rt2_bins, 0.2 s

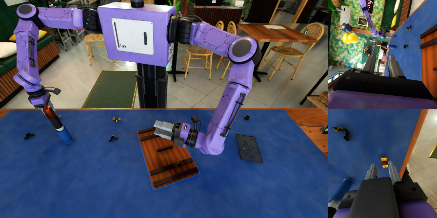R 417 -393 61, 0 0 -100, -83 -56 0, 36. L 449 218 171, -7 -100 1, 0 -1 -100, 36. Base. Camera 825 336 634, -72 -18 -68, -26 96 2

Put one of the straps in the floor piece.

0 124 129 118 128 128 128 158 128 128 128 128 128 128 158 128 128 128
